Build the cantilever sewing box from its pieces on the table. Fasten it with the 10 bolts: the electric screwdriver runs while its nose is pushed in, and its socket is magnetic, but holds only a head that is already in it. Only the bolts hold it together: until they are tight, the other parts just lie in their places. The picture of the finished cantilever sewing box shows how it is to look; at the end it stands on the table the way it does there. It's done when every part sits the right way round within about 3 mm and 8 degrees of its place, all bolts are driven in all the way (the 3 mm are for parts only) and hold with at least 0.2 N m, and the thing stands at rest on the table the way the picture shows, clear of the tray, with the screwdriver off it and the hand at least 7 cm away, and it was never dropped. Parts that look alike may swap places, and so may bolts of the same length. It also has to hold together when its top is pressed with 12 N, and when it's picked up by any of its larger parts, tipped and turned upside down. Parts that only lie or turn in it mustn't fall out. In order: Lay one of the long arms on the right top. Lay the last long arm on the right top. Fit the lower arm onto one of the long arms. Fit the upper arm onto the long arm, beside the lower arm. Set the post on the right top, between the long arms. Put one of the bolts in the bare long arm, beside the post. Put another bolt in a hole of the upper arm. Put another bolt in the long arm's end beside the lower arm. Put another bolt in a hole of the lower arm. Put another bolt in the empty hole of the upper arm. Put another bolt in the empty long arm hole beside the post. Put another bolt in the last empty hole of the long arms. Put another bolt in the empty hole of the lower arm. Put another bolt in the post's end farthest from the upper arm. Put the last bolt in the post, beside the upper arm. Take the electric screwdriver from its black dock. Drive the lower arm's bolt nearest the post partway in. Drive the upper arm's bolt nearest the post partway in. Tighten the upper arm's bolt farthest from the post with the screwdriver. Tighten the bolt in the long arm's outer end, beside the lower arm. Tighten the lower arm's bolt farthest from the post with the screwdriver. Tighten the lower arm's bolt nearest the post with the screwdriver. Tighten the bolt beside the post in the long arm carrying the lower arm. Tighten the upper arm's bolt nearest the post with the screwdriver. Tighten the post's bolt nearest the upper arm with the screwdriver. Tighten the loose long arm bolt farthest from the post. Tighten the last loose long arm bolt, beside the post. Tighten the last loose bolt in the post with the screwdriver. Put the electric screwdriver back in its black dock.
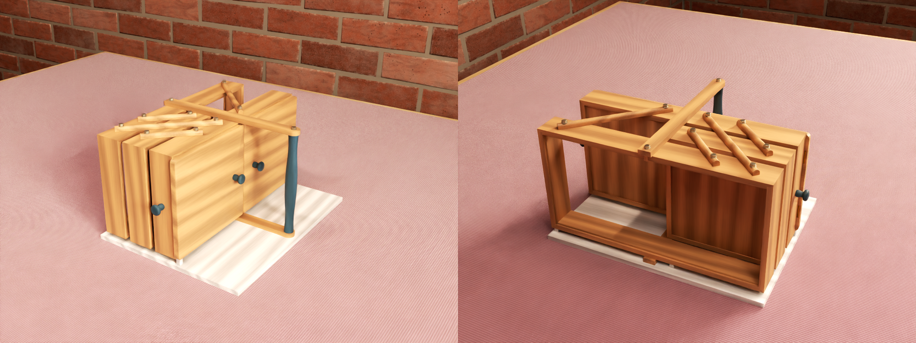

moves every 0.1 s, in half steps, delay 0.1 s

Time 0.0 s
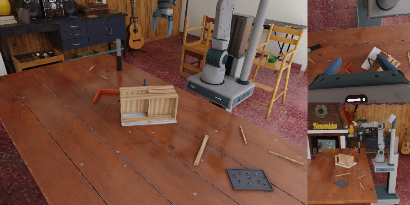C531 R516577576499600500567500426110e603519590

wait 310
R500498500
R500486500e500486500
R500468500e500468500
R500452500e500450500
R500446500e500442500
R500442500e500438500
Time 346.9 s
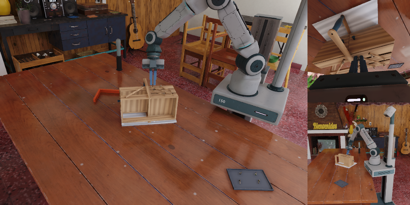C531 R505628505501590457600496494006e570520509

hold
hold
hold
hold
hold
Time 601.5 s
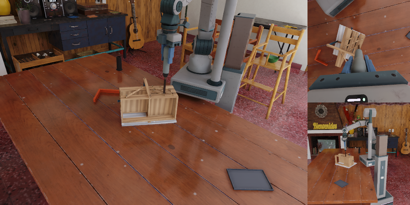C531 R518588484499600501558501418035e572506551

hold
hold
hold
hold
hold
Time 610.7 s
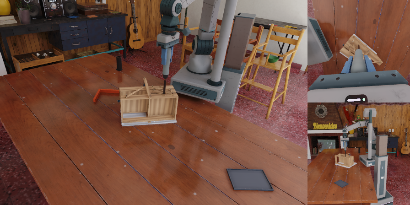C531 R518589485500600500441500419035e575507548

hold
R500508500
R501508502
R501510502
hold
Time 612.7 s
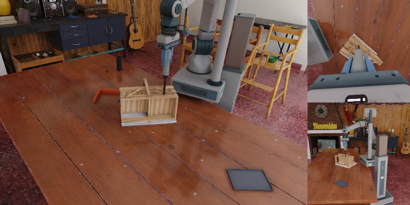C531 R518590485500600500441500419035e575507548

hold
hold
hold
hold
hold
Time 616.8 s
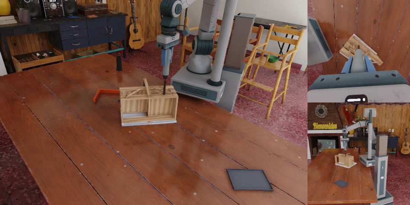C531 R518590485500600500441500419035e575507548

R498448501e505496509
R498444501
R510464503
R531488510
R548502514
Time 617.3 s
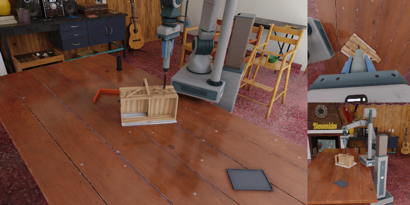C531 R519581485500600501441500419035e576505552

R550506513
R535504508
hold
hold
hold
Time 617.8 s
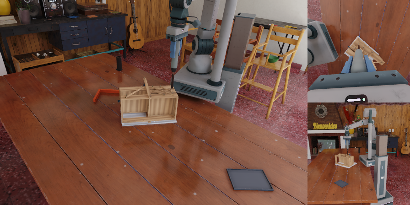C531 R527582488500600501441500419035e578504557

hold
hold
hold
hold
hold
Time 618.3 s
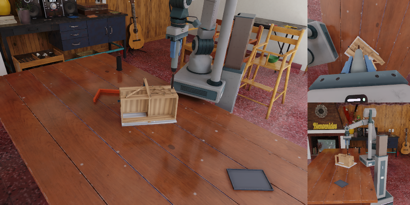C531 R527582487500600501441500419035e578504557

hold
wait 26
R503500501
R506508498
R507516495
R507522495
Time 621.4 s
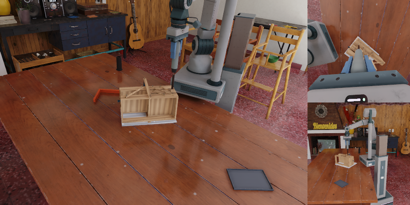C531 R528584487500600500441500419035e578504557

R506522498
R504518499
R502512499
R500506500
R500506500
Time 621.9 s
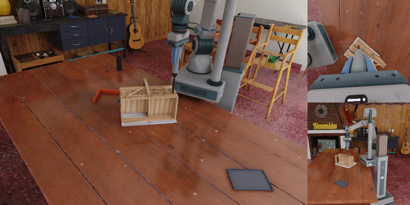C531 R529588486499600501441500419035e578504555

R500508500
hold
hold
R501506502
hold
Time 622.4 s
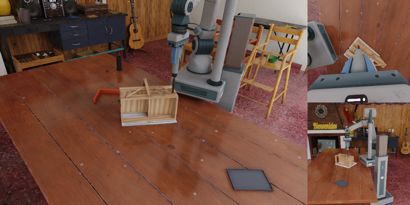C531 R529588486499600501441500419035e578504555

hold
hold
hold
hold
hold
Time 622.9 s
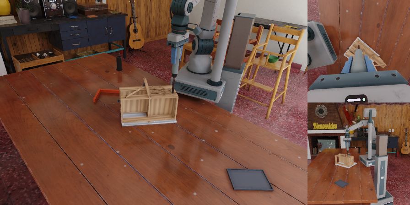C531 R529589486499600500441500419035e578504555

hold
hold
R500508500
R500510500
R500510500
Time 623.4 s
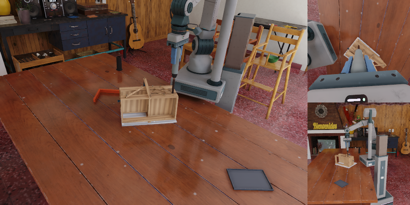C531 R529589486499600500441500419035e578504555

R500508500
hold
hold
hold
hold
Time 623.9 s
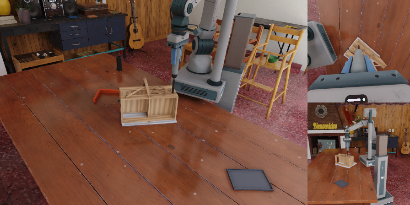C531 R529589486499600500441500419035e578504555

R501508502
hold
hold
hold
hold
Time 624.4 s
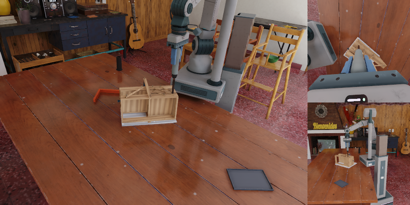C531 R529589487499600500441500419035e578504555

R500508500
hold
R500508500
hold
hold
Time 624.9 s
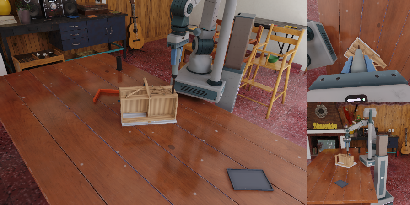C531 R529590486499600500441500419035e578504555

R501508502
R501510502
hold
R500510500
hold
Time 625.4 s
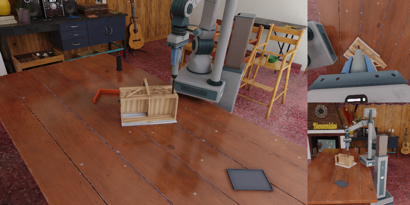C531 R529590487499600500441500419035e578504555

hold
hold
hold
hold
R502508499
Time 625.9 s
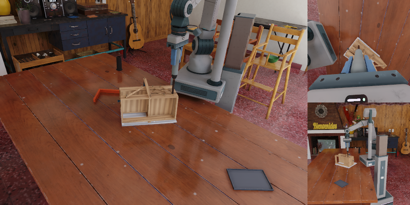C531 R529590486499600500441500419035e578504555

hold
hold
hold
hold
hold
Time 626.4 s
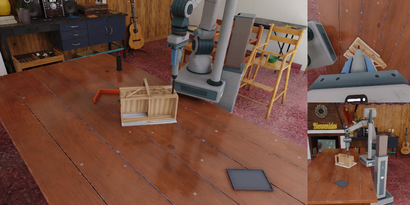C531 R529590486499600501441500419035e578504554

hold
hold
hold
hold
hold
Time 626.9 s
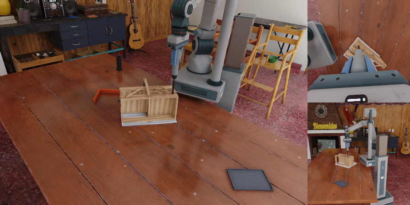C531 R529590486499600501441500419035e578504554

hold
hold
hold
hold
hold
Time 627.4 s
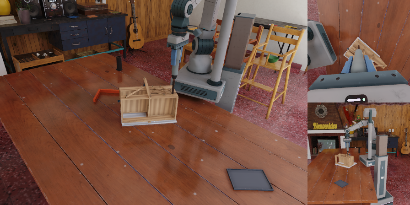C531 R529590486499600501441500419035e578504554

hold
hold
hold
hold
hold
hold
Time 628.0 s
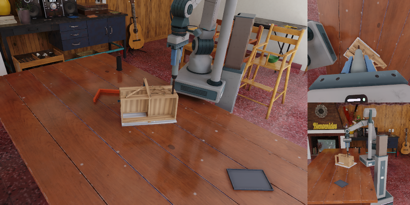C531 R529590486499600501441500419035e578504554

hold
hold
hold
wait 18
R501504502
R500480500
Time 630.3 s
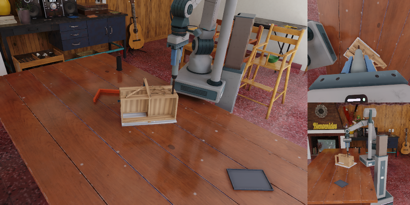C531 R529590486499600501441500419035e578504554

R500452500
R497444499
R497454503
R497480516
R494496530
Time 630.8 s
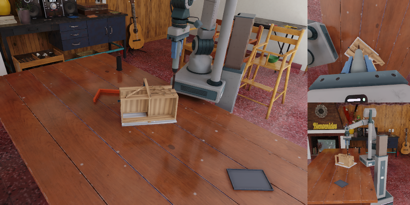C531 R528581487500600500441500419035e577503558

R490504547
R487506552
R489504540
R495500527
hold
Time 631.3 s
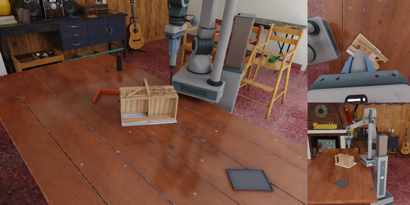C531 R526582497500600500441500419035e576501566

R500498504
hold
hold
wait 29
R502500499500484500500
R504506494500440500500
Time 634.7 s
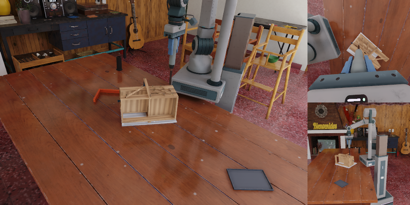C531 R526582498500600501441500419035e576501567

R508514493500402500500
R506518493500384500500
R503516497500382500500e503502490
R500512500500382500500
R502508499500380500500
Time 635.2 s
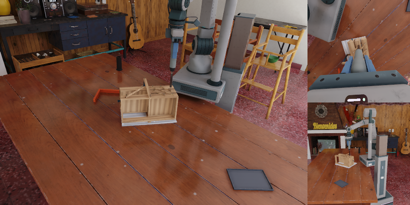C531 R527586496499600500525500403035e576502565

R499504503500380500500
R500502500500398500500
R502500499500442500500
R502500499
R501500502500498500500
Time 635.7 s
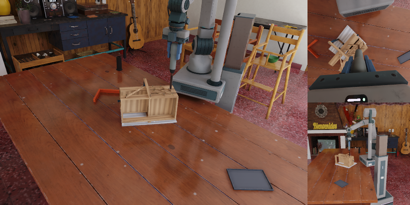C531 R527587496499600500586500449035e575502565

R499502503500518500500
R499502503500560500500
R499502503500598500500
R501502502500616500500
R503504503500620500500e508500493
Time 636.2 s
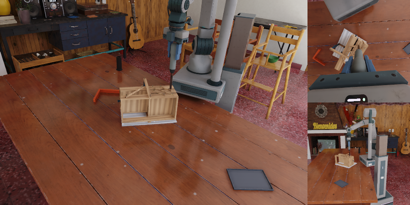C531 R527588496499600500554500416035e575502565

R503502501500620500500
R503502501502620499500
R501502502499620498500
R501502504499602498500
R501500502500558500500
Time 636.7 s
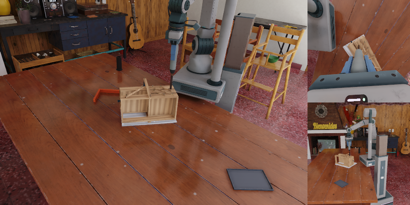C531 R527588497499600500454500411035e577502565

hold
hold
hold
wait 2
R500504500
R500508500
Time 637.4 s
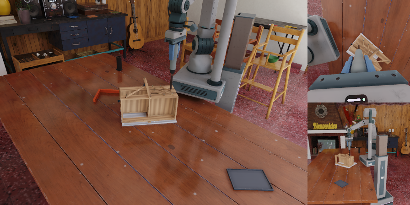C531 R527588497499600500441500419035e577502564

R500510500
R500510500
hold
R501508502
hold
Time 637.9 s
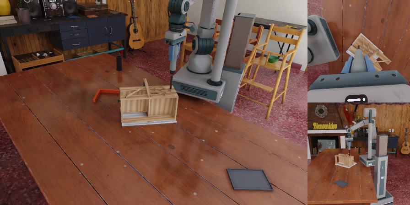C531 R527589497500600501441500419035e577502564

hold
hold
R500506500
R500504500
R500502500
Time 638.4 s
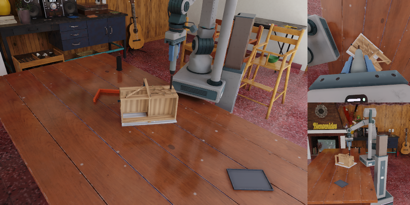C531 R527589497500600500441500419035e577502564

hold
R501504502
hold
hold
hold
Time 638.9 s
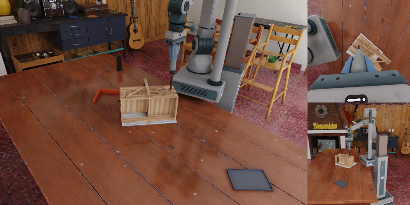C531 R527589497499600500441500419035e577502564

hold
hold
hold
hold
hold
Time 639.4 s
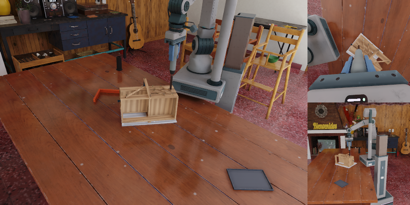C531 R527589497499600500441500419035e577502564

R500508500
R500510500
R500510500
hold
R501508502
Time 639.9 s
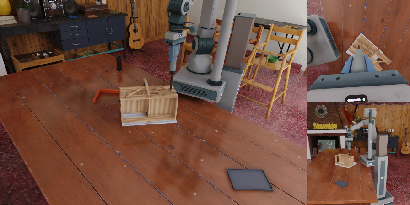C531 R527590497500600501441500419035e577502564

hold
hold
hold
hold
hold
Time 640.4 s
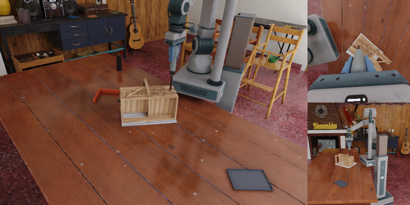C531 R527590497499600500441500419035e577502564

hold
hold
R500508500
hold
hold
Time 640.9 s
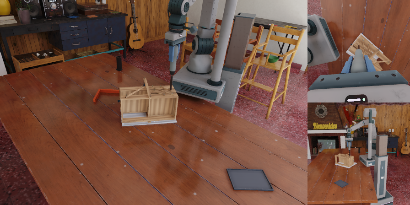C531 R527590497500600500441500419035e577502564

hold
R500508500
hold
hold
R501508502
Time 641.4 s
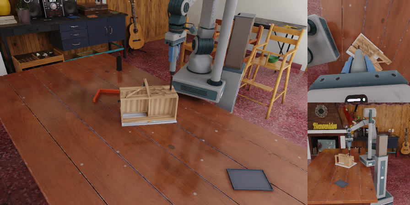C531 R527590497500600501441500419035e577502563

hold
hold
hold
hold
hold
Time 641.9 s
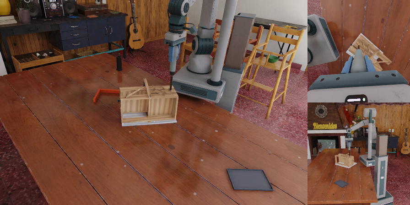C531 R527590497499600500441500419035e577502564

hold
R500506500
hold
hold
hold
